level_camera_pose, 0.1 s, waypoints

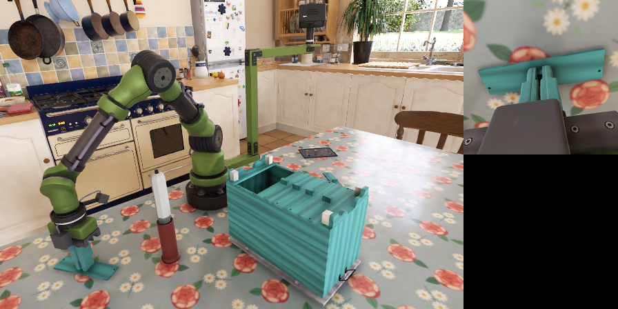R -380 482 516, 0 100 -1, -96 0 27, 7. Camera 500, -2 39 92, 100 5 0
R405621379500600499404500527007

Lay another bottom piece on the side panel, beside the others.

R405615379500600499404500527000
